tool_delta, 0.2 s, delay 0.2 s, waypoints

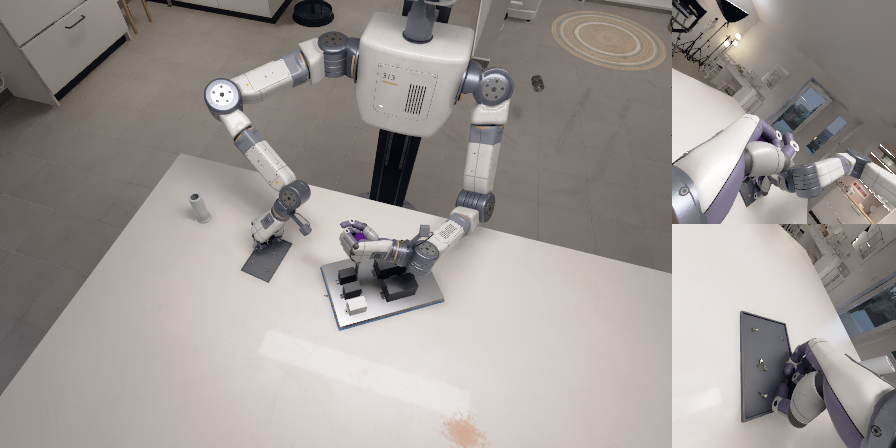R -191 1023 613, -5 99 9, -87 0 -50, 5, tips 18 32 106, 18 62 108, 7 43 74, -10 40 66, -21 39 59. L 31 791 540, -68 -6 73, 71 20 68, 0, tips 38 -65 101, 20 -36 72, 5 -35 72, -9 -30 70, -22 -31 70. Base. Camera 1784, 2 83 56, 100 -2 0

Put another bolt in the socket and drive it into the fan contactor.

R499500506500500500501t500500500i500500499m500500499r500500499l501500501 L545494503500499501500t495496499i501493481m500494479r498489476l500490475 B500499500
